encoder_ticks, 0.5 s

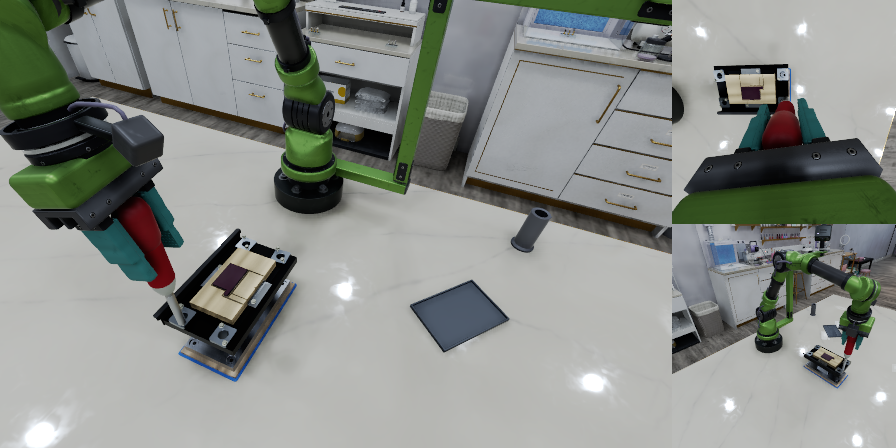R joints 1 25 0 78 -16 97 46, 454 38 234, -5 24 -97, 99 17 -1, 38. Camera 607 294 500, -70 -25 -67, -38 92 6
2063,2331,2044,2930,1870,3152,2577,38

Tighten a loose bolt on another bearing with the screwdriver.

2063,2333,2044,2941,1877,3136,2581,0
